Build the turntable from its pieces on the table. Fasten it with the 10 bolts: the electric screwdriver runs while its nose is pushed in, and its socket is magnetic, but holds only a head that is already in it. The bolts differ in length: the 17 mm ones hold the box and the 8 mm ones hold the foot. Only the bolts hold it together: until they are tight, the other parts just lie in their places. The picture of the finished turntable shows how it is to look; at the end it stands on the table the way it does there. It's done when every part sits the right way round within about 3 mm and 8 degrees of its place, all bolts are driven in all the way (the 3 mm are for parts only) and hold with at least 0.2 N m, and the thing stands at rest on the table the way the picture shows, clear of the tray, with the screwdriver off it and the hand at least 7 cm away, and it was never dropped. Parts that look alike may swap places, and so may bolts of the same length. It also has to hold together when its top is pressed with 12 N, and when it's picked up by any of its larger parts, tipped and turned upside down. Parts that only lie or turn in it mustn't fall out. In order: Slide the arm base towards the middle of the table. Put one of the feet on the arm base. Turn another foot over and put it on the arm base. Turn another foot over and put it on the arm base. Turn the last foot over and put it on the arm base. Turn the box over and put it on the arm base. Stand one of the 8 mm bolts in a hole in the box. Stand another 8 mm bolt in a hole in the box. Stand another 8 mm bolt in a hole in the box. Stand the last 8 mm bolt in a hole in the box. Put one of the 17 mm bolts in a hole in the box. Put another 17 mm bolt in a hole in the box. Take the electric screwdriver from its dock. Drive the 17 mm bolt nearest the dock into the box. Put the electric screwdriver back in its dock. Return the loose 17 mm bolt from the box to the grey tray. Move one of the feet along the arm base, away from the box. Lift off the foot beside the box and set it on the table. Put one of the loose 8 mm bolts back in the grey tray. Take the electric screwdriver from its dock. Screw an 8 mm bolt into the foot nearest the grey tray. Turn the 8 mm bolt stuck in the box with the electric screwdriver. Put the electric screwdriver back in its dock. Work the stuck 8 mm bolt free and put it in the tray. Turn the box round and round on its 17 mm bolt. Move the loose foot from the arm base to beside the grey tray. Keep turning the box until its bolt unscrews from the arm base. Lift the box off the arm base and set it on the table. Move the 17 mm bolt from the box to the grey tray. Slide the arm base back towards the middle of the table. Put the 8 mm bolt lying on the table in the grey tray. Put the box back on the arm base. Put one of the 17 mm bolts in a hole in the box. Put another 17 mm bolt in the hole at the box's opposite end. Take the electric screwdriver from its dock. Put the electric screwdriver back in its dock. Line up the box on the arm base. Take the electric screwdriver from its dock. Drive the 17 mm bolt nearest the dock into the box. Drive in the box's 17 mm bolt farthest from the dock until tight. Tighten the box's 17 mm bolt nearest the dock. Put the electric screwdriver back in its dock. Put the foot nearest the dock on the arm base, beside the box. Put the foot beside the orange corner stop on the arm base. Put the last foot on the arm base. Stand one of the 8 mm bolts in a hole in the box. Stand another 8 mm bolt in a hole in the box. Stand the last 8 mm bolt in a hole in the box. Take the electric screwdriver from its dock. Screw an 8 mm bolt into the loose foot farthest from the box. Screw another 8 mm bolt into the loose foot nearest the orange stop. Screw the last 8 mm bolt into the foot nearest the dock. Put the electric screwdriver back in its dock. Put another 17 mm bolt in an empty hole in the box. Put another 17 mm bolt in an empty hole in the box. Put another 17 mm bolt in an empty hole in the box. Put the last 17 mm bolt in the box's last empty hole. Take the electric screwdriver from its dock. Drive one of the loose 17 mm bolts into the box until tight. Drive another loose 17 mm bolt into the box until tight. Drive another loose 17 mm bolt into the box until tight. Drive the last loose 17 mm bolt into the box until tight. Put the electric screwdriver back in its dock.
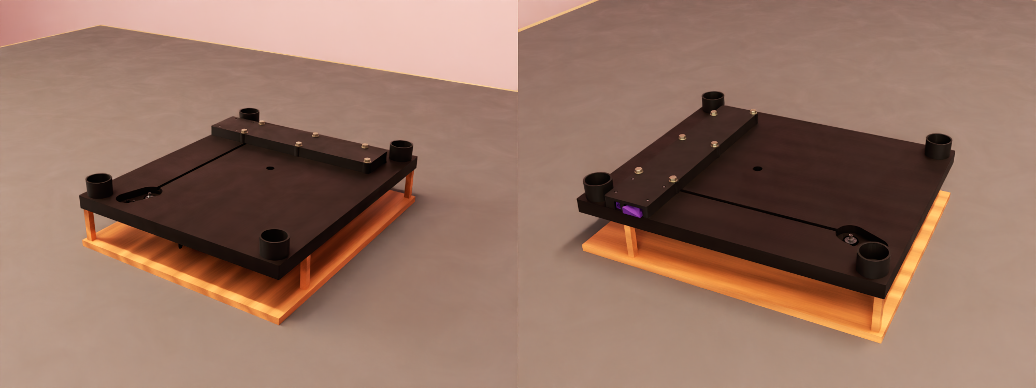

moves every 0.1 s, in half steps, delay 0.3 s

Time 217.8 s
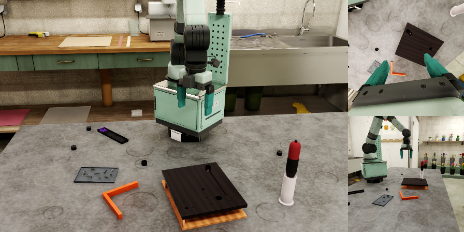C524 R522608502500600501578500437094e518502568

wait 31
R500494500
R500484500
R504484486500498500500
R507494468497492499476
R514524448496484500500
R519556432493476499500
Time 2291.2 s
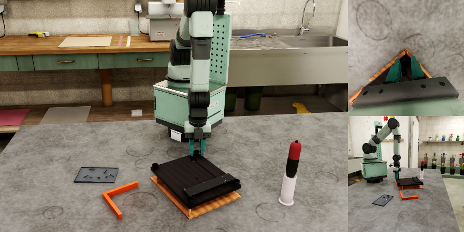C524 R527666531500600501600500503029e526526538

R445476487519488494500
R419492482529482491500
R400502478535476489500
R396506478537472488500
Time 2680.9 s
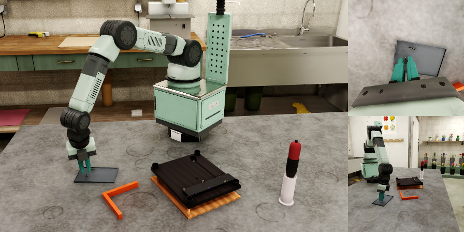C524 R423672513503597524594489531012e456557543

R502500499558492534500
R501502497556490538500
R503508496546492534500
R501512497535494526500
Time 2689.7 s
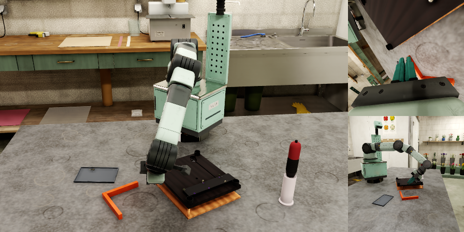C524 R490659482479575563492563422006e518577516

R588486460460550539500
R586486461460546534500
R583488460463540528500
R568498466471530521500
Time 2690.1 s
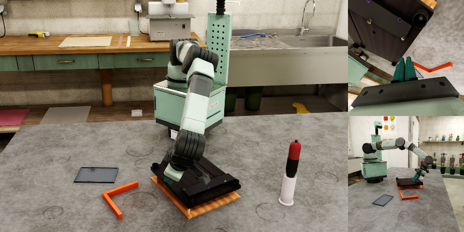C524 R508656473474584547445527421006e532572518

R547512478480520514500
R525518491491510508500
R509510495497504502500
hold
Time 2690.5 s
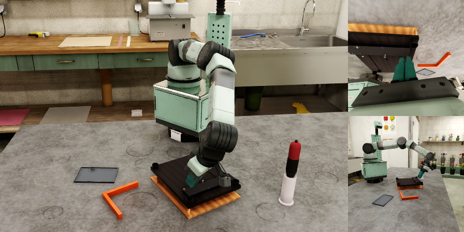C524 R522655466469588536427502432006e542572521

hold
hold
hold
hold
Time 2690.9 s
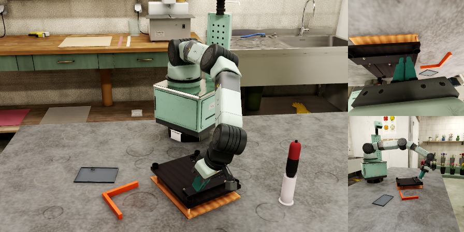C524 R524657465469589534425499434006e542573521

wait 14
R500504500501500502500
R500512500501500506500
R498520501500498509500
R501520502
R500516500
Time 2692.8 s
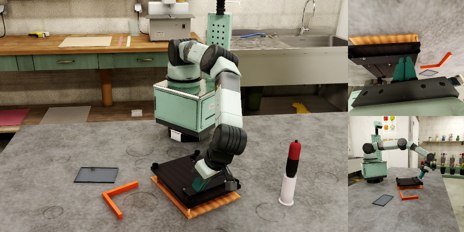C524 R523658465467588535425498434006e542575521

R500512500
R500508500
hold
hold
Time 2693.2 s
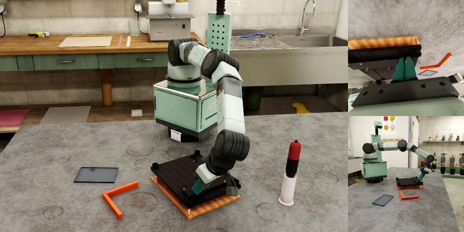C524 R523662466465587534425496434006e543578521

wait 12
R500500500501500502500
R500500500500500504500
R500502500501498506500
hold
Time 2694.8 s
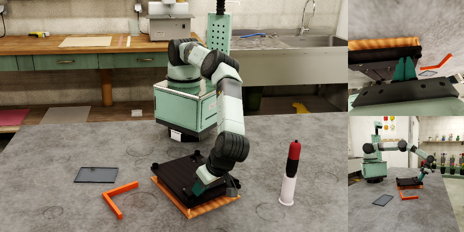C524 R523662466465587534425496434006e543578521

R498504501
hold
hold
R500502500
